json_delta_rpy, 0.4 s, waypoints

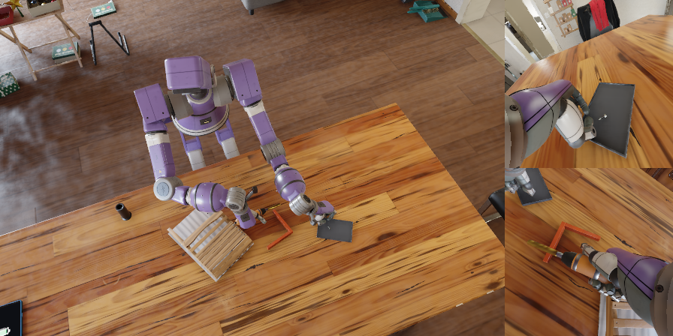R 477 34 844, -56 8 -82, 83 8 -56, 0, tips 66 96 78, 21 32 75, 5 28 62, -11 27 53. L 601 345 779, 20 4 -98, 21 -98 0, 0, tips 17 -35 106, 18 -59 108, 6 -43 74, -10 -40 66. Base. Camera 1224 -98 2397, -52 12 -84, 34 94 -7

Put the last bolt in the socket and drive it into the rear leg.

{"right": {"position": {"x": 0.0, "y": -0.8, "z": -3.2}, "rotation": {"roll": 0.1, "pitch": -0.3, "yaw": -0.1}, "thumb": {"thumb_x": -1.8, "thumb_y": -0.1, "thumb_z": 1.5}, "index": {"index_x": -0.5, "index_y": -0.1, "index_z": -5.5}, "middle": {"middle_x": 0.5, "middle_y": 1.8, "middle_z": -2.8}, "ring": {"ring_x": -0.2, "ring_y": 2.3, "ring_z": -2.5}}, "left": {"position": {"x": 0.0, "y": 0.2, "z": 0.8}, "rotation": {"roll": 0.3, "pitch": -0.4, "yaw": 0.0}, "thumb": {"thumb_x": -0.1, "thumb_y": -0.1, "thumb_z": 0.0}, "index": {"index_x": -0.2, "index_y": 0.3, "index_z": -0.1}, "middle": {"middle_x": -0.4, "middle_y": 0.1, "middle_z": -0.3}, "ring": {"ring_x": 0.0, "ring_y": -0.4, "ring_z": -0.5}}, "base": {"forward": 0.0, "left": 0.1, "turn_left": 0.0}}
